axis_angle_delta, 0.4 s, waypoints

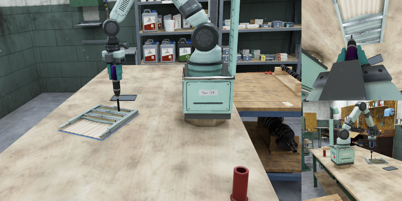R 410 15 974, 0 0 -100, 94 -35 0, 34. Camera 81 1213 1284, 13 -93 -33, -99 -12 -5

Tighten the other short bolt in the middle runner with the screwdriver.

position: -0.4 0.1 -0.8; rotation: -0.04 0.28 -0.96 0.4; gripper: 0.0
